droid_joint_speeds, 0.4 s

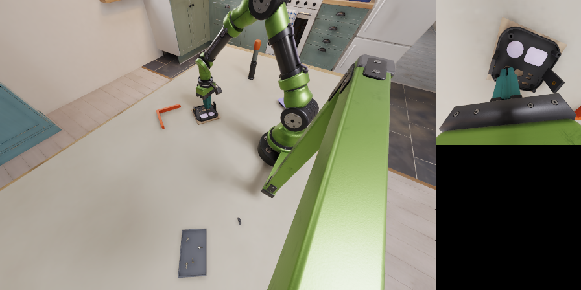R joints 10 33 4 106 -16 49 -13, 414 -50 791, 0 0 -100, 6 100 0, 3. Camera 21 439 1297, 33 -49 -81, -83 -56 0

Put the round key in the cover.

[0.00, 0.01, 0.00, 0.01, 0.00, -0.02, 0.01, 1.00]
